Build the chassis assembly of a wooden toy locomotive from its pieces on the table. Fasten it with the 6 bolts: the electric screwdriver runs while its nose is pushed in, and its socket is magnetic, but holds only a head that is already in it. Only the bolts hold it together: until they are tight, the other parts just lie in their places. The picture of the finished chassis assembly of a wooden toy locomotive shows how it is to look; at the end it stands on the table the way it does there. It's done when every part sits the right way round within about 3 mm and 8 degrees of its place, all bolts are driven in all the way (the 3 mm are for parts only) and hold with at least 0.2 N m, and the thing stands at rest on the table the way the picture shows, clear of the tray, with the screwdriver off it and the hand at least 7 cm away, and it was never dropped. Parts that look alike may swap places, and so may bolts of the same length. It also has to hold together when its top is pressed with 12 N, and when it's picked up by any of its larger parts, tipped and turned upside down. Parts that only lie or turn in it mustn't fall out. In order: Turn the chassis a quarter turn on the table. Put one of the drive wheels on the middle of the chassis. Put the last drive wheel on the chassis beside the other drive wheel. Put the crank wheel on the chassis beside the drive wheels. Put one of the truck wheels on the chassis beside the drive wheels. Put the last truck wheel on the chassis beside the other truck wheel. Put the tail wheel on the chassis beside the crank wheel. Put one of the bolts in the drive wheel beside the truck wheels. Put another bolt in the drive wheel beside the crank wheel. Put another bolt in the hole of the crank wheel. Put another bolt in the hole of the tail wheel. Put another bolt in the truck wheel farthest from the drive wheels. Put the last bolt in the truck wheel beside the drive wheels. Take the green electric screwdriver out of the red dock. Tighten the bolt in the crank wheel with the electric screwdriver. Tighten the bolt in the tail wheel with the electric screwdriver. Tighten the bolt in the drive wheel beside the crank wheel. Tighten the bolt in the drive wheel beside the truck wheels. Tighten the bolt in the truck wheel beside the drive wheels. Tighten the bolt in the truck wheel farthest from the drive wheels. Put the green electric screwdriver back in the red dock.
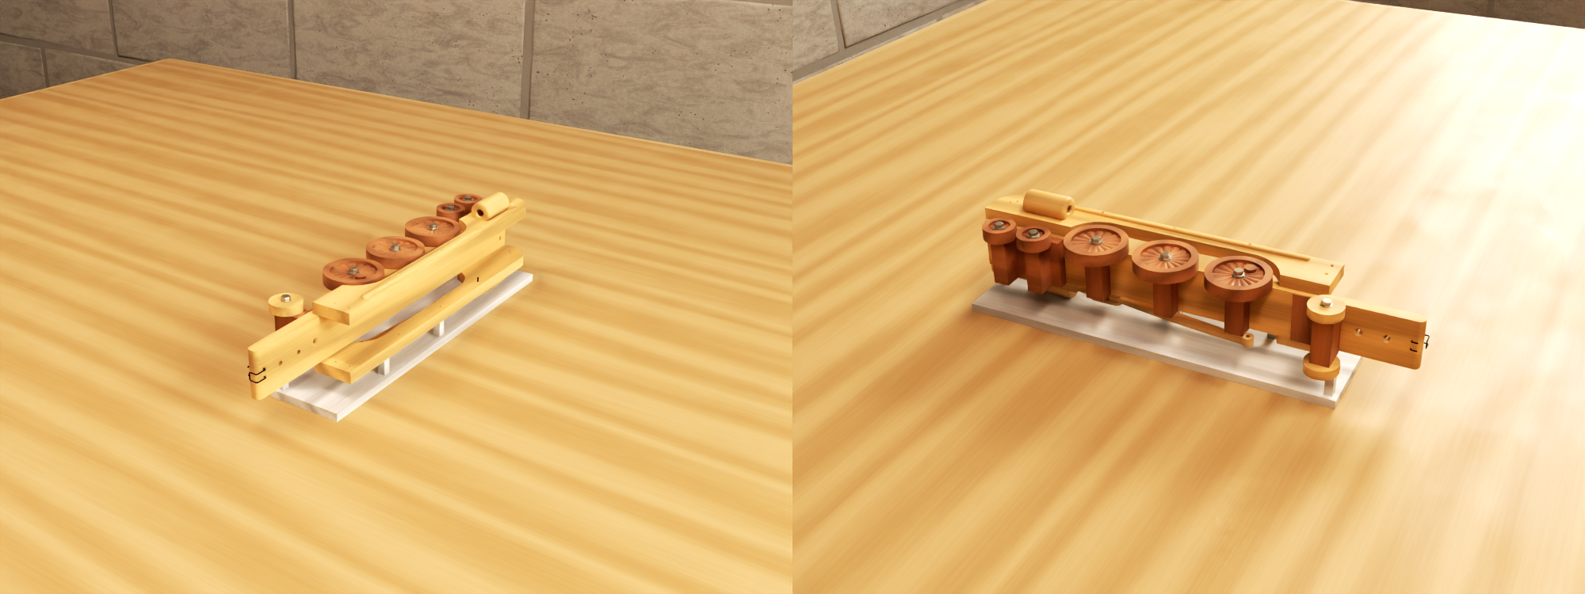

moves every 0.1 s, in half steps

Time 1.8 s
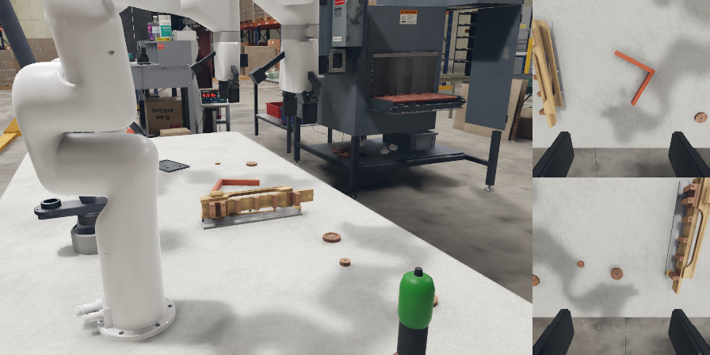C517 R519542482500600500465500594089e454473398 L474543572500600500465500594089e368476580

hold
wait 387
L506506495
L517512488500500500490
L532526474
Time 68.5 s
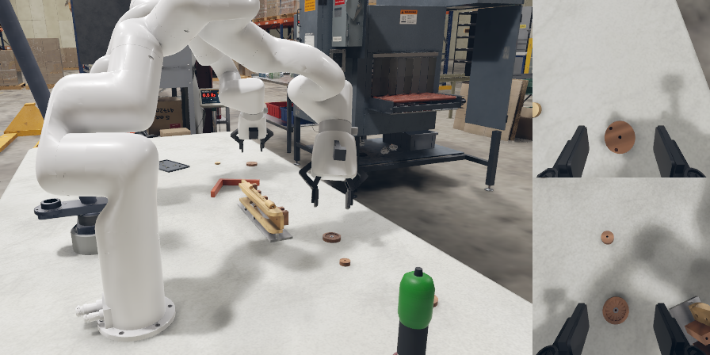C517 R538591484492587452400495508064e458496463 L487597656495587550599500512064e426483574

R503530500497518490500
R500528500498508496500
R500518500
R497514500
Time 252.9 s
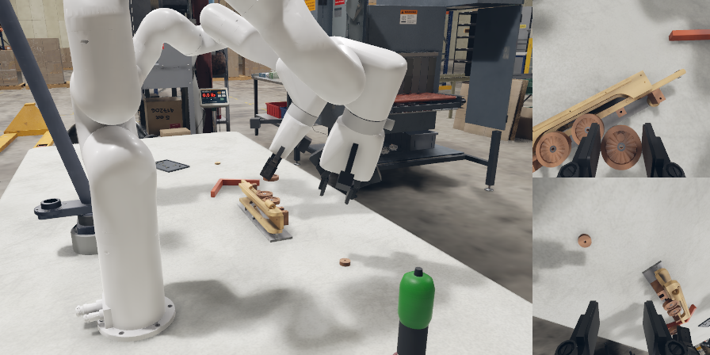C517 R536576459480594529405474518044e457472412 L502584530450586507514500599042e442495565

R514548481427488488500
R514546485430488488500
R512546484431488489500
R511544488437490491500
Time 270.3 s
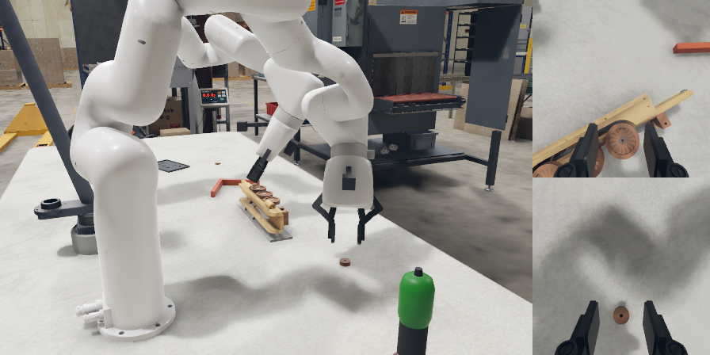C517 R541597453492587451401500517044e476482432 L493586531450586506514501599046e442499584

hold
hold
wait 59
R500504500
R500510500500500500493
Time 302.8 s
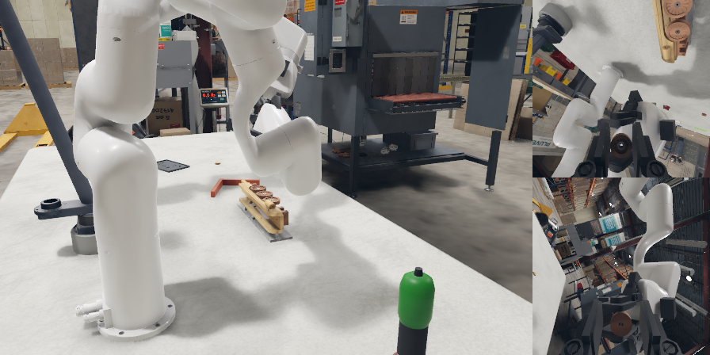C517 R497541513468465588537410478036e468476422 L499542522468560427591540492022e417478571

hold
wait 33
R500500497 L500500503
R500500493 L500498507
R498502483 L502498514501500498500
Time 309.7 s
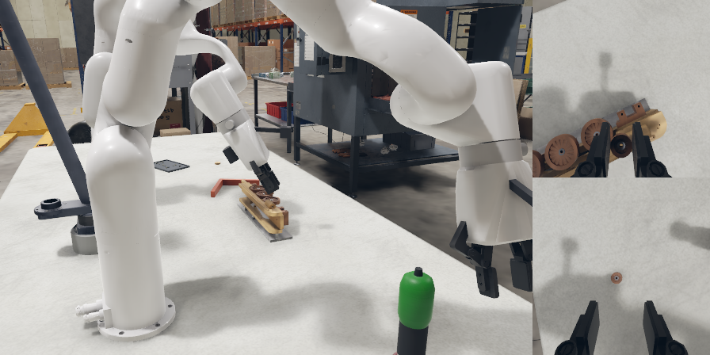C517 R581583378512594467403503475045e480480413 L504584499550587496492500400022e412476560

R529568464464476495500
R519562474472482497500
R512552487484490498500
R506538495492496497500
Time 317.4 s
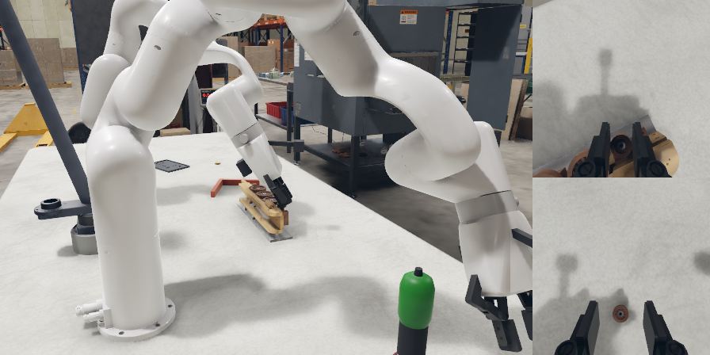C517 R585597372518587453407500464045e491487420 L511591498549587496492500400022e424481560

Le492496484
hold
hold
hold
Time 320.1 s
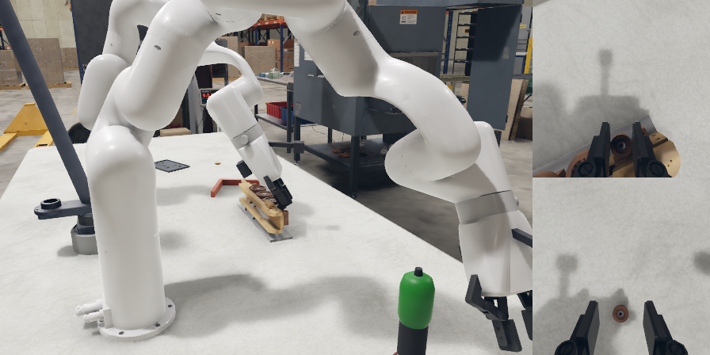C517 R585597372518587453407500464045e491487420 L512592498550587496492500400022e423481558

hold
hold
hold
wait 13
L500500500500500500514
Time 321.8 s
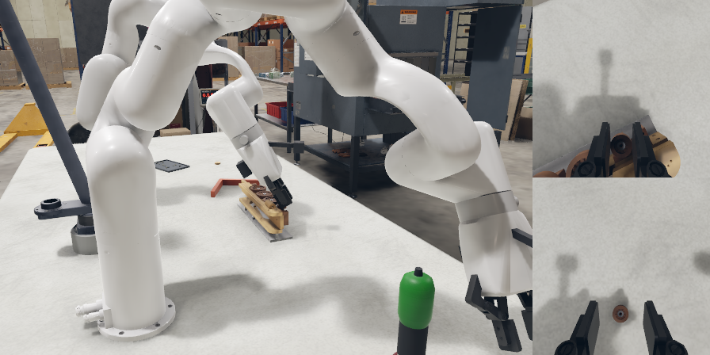C517 R585597372518587453407500464045e491487420 L511592498550587496492500400022e423481557

L500500500500500500504
hold
hold
hold
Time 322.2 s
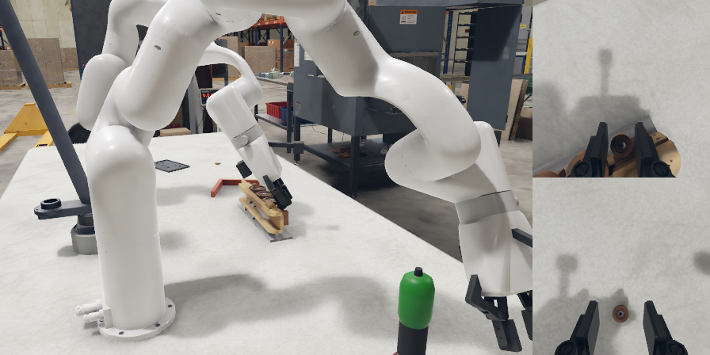C517 R585597372518587453407500464045e491487420 L511592498549587496492500400026e423481557

hold
hold
L500496500
L500492500
L500486500
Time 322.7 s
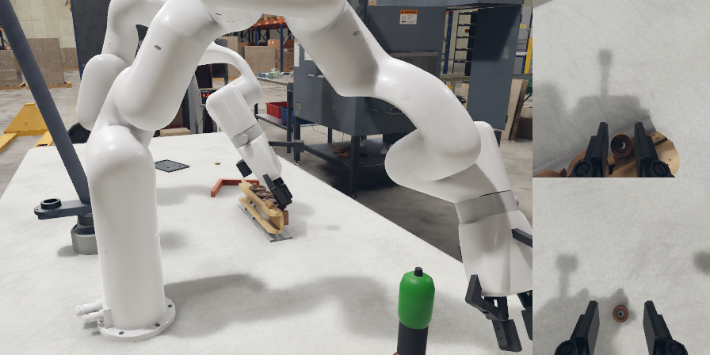C517 R585597372518587453407500464045e491487420 L512591498550587496492500400026e422480558

L500482500
L500480500
L500480500
L498486499
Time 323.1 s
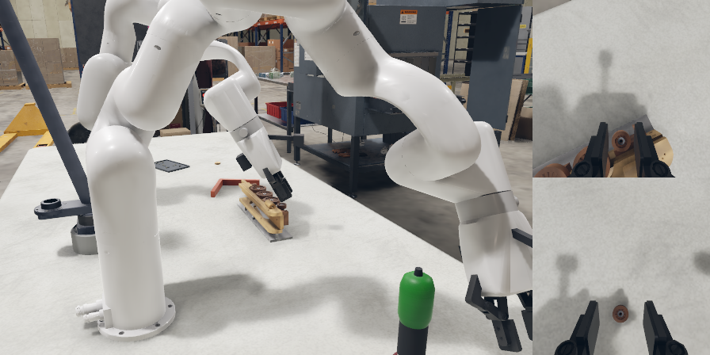C517 R585597372518587453407500464045e491487420 L511588498549587496492500400026e420479558

L500490500
L500496500
L502498501
hold
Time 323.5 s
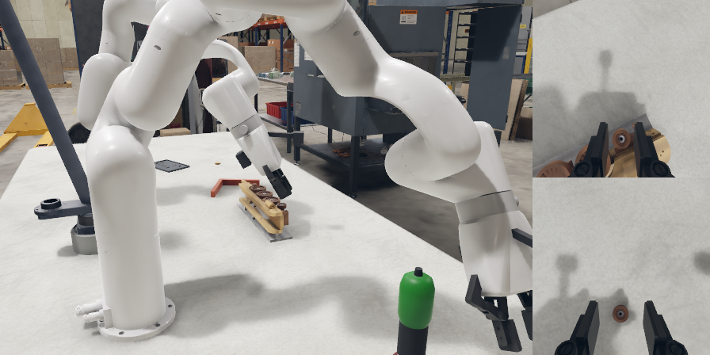C517 R585597372518587453407500464045e491487420 L511586498550587496492500400026e419479558

hold
Le494498488
hold
hold
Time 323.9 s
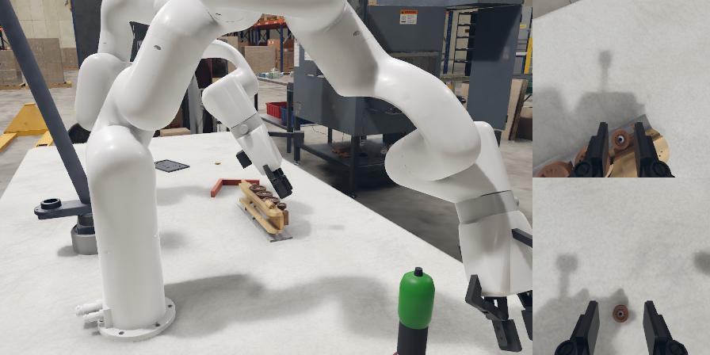C517 R585597372518587453407500464045e491487420 L512586498550587496492500400026e418478557

hold
hold
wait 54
R500502500
R500506500
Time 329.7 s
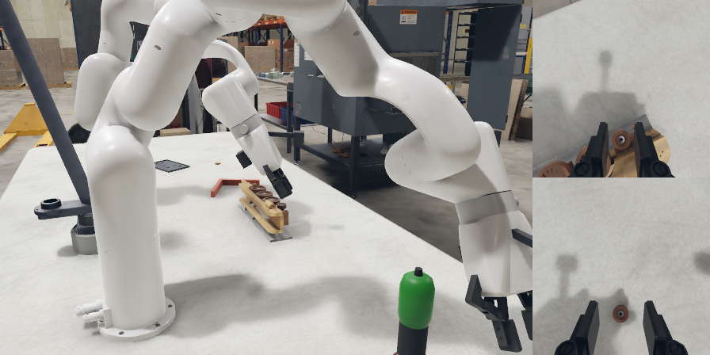C517 R585597372518587453407500464045e491487420 L511586498550587496492500400026e418478557

R500512500500500500493
R500522500
R499530502500500500487
R499534502
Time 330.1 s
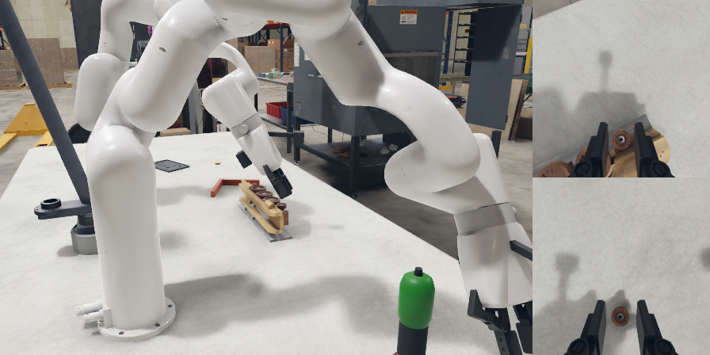C517 R585602373518587453406500465032e493489420 L511586498550587496492500400026e418478557

R502532501
R500528500
R500518500
R500510500
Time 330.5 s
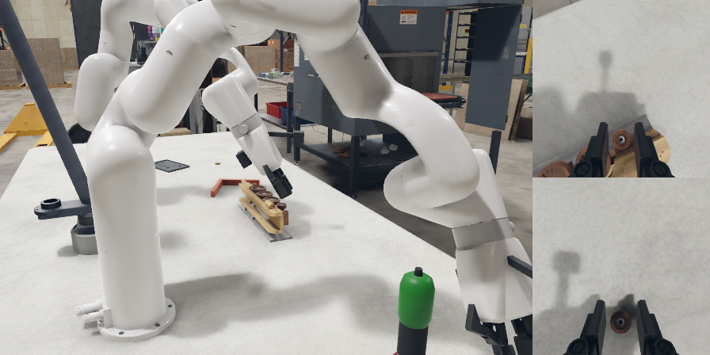C517 R585607373518587453407500465031e496492421 L511586498550587496492500400026e418478557

R500506500
hold
R500502500
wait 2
Re500504513
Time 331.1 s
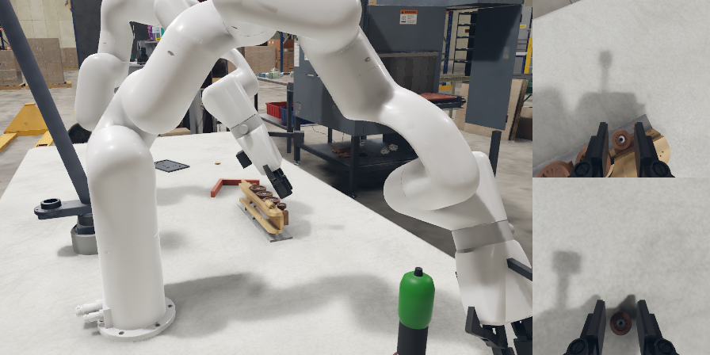C517 R586608373518587453407500465031e496492421 L511586498550587496492500400026e418478557

hold
hold
hold
hold
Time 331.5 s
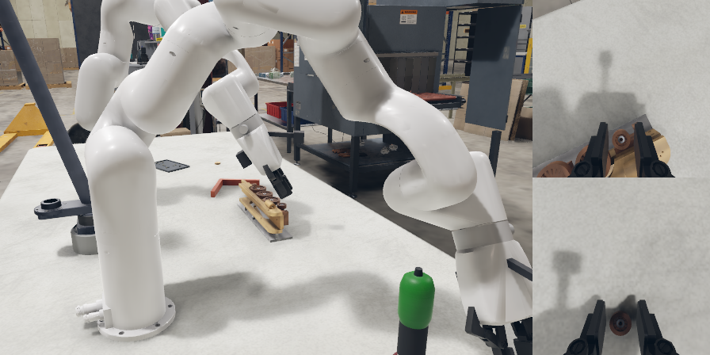C517 R585608373518587453406500465031e497493423 L511586498550587496492500400026e418478557

hold
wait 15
R500500500500500500487
hold
hold
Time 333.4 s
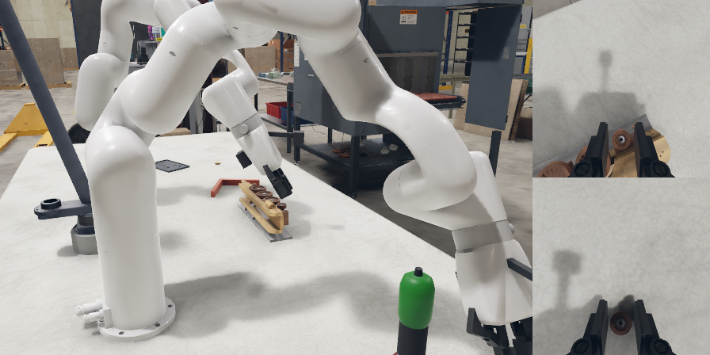C517 R586608373518587453407500464022e497493423 L511586498550587496492500400026e418478557

hold
hold
hold
R500500500500500500495
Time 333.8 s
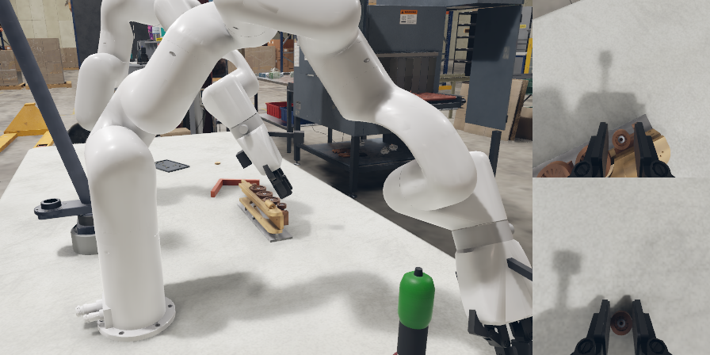C517 R586608373518587453407500464022e497493423 L511586498550587496492500400026e418478557

hold
hold
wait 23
R500496500 L502498507499496502500
R500490500 L506496519498492503500
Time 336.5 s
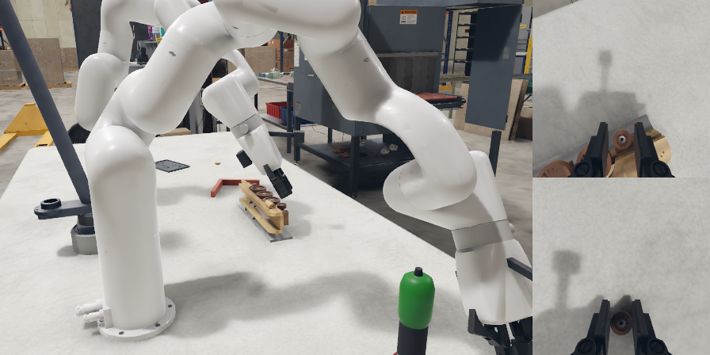C517 R586607373518587453407500464022e496493423 L512586499549587496493499400026e418478557

R498478503 L512490541495486506500
R494470508502498501500 L516488562493478510500
R483468522502494501500 L524488582489470512500
R473470537500492503500 L524494595488464516500
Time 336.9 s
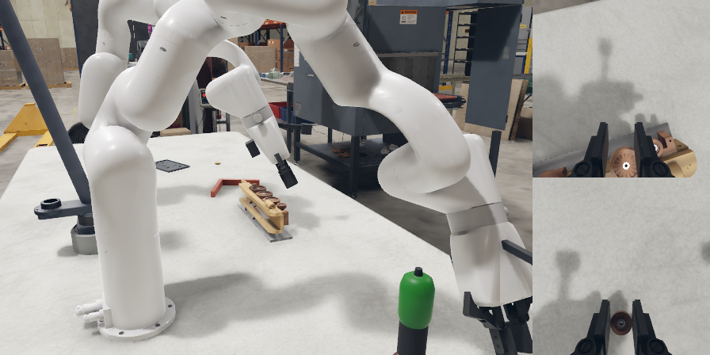C517 R583601376519587455408500462022e492489422 L516584514543590499512494401026e416477560

R459476562500486503500 L524494602488462516500
R450478577503484502500 L520492600489462514505
R443484587503482502500 L515498604492460514500
R442486591503480502500 L512496611492456514500
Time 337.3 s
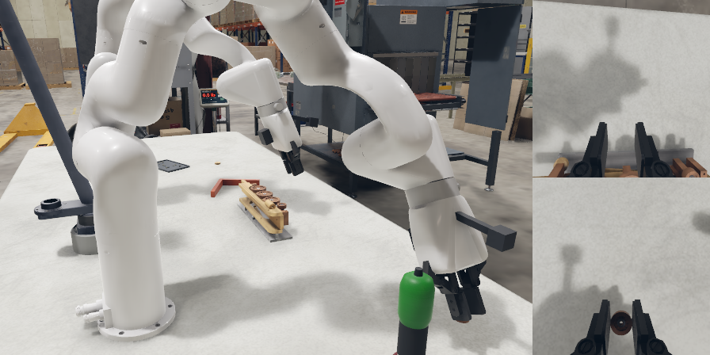C517 R573597392523588459413500451022e480481423 L520583535532595503540489409031e415477564

R440486590502480504500 L507496612495458514500
R441484586502482504500 L502496611495458514500
R442484589503480502500 L498496613496458512500
R440488587502480501500 L495496614496458512500
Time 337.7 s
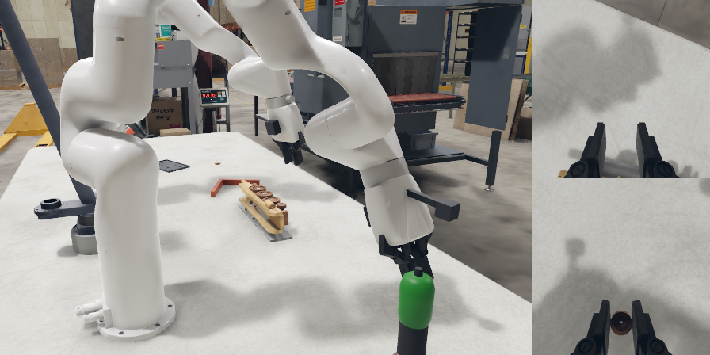C517 R562594409527589463420500440022e467475418 L520582556523597507564491424031e414476567

R440488587502480501500 L491496610499458512500
R439488592500480503500 L483500610500456513504
R443484590502480501500 L477500608502456511500
R444484588502480501500 L474500605502458511500
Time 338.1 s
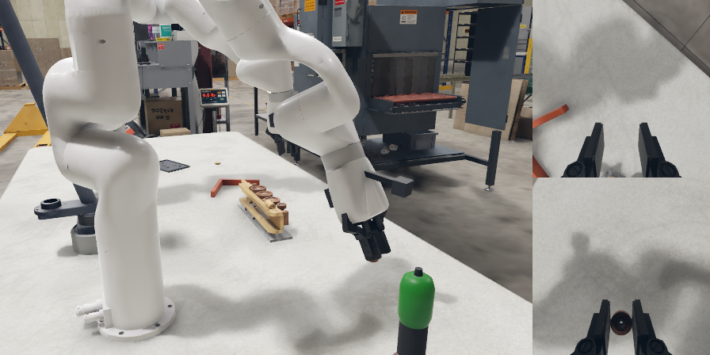C517 R548591429533589469431500428022e457472411 L516582581510599513587497451035e414477570

R443484587500480500500 L468500603503458510500
R443488590500480500500 L462502601503458510500
R443488590500480500500 L457500598506458509500
R448484583500482500500 L455502591507458508500
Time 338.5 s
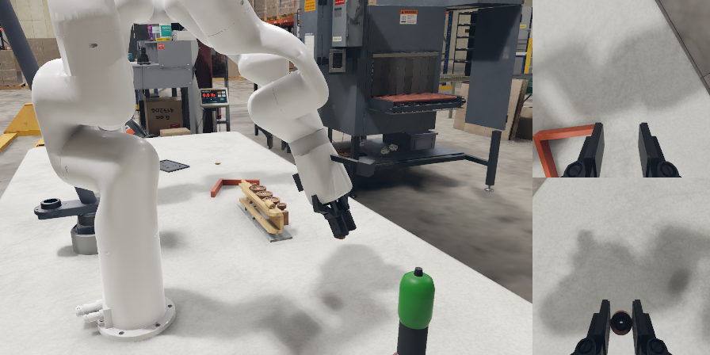C517 R536588448537589475442501418022e452472407 L508582602499599517598504479035e414477573

R444484585498480499500 L446504589508458509500
R442488584498480499500 L439502592508456509505
R438488586498480499500 L438500586510458507500
R439486589498480499500 L436498587512458507510
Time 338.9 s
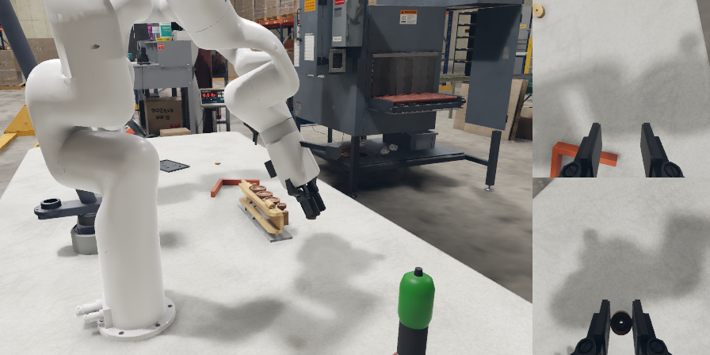C517 R524585466542588479455500411022e450472407 L496582621488597521599510511044e413477575

R439484592500480497500 L429500589512458507500
R440486590500480497500 L428504584514460505500
R447486585500480497500 L425508581514460505500
R452490579498482499500 L423512577515460506500
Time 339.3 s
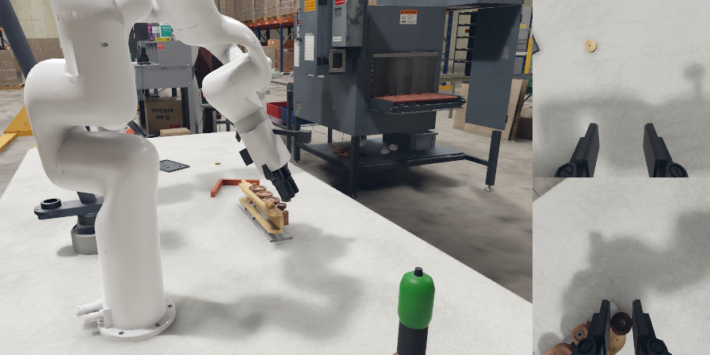C517 R513582483546587485467501406022e450472411 L482583637479595525592511537045e411477577

R461498563498486499500 L421514573516460505500
R470506547498490499500 L417520568519460504500
R484510525 L417522565519462504500
R493508512 L419528559519464504500
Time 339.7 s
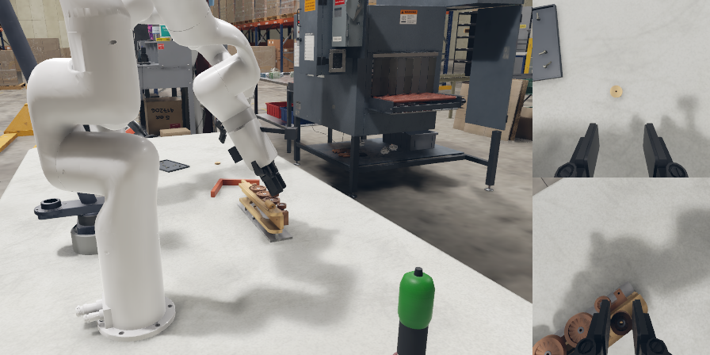C517 R507583493548587487474500404022e450472417 L463588653467590529575506566045e411477580

R498506503 L430532550518468503500
R499502502500498500500 L447536538514476501500e506508522
L469534522510486500500
L480534510
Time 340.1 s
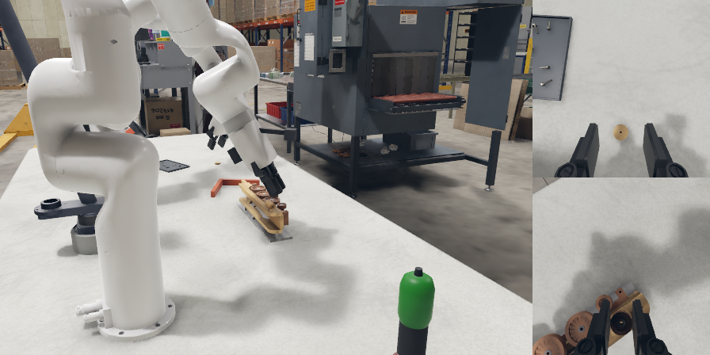C517 R506584493548587487475500403022e450472417 L453594660461587531563501577045e413479584

L496524502502500501500
L499516502
hold
L503502500
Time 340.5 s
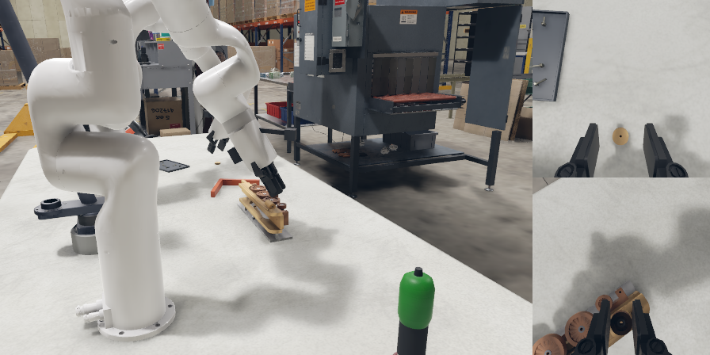C517 R506584493548587487475500403022e450472417 L453598661461587531563501577045e414480585

hold
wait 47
R503500500
R508502499
R515504496501502498500
